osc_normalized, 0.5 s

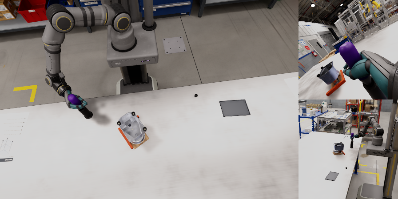R 421 -204 161, 20 96 -21, 98 -21 -2, 0, tips 13 37 102, 18 47 103, 4 38 103. Base. Camera 801 108 870, -46 0 -89, 9 100 -4

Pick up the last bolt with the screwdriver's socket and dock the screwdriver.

[-0.002, -0.002, -0.038, 0.000, 0.000, 0.000, 1.00, 0.007, -0.002, 0.001, 0.000, 0.000, 0.000, 0.000, 0.000, 0.000, 0.000, 0.000, 0.000]
